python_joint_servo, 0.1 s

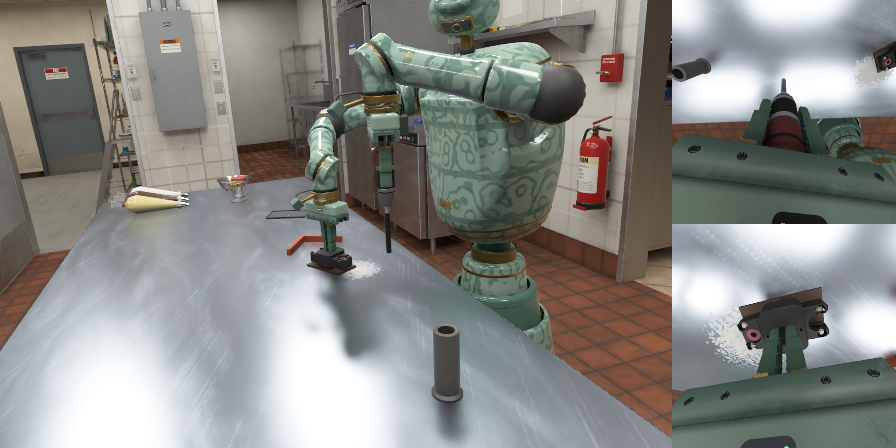R joints 88 12 -101 84 -126 90 20, 483 -20 58, -1 0 -100, 47 -88 0, 7. L joints 103 63 -78 108 144 -130 -102, 459 322 292, 1 0 -100, -28 -96 0, 34. Torso joints 292. Base. Camera 804 1164 480, -27 -92 -28, -95 30 -8
right.servo_j([1.535, 0.207, -1.771, 1.466, -2.205, 1.571, 0.348])
right.gripper.move(0.007)
left.servo_j([1.802, 1.092, -1.366, 1.892, 2.510, -2.275, -1.786])
left.gripper.move(0.034)
torso.move(0.292)
base.move(0.000, 0.000, 0.000)

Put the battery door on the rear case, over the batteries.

right.servo_j([1.534, 0.210, -1.772, 1.469, -2.205, 1.570, 0.348])
right.gripper.move(0.022)
left.servo_j([1.804, 1.091, -1.366, 1.892, 2.513, -2.277, -1.784])
left.gripper.move(0.024)
